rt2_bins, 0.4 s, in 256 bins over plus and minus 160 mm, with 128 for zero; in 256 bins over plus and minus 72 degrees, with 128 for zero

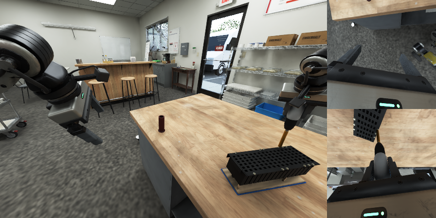R 598 -369 277, 36 -32 -88, 52 85 -10, 34. L 346 280 290, 42 0 -91, -78 -51 -36, 108. Base. Camera 128 23 476, 87 22 -45, 24 -97 0

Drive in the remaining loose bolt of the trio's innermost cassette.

0 127 121 127 133 128 128 198 128 128 128 128 128 128 5 128 128 128
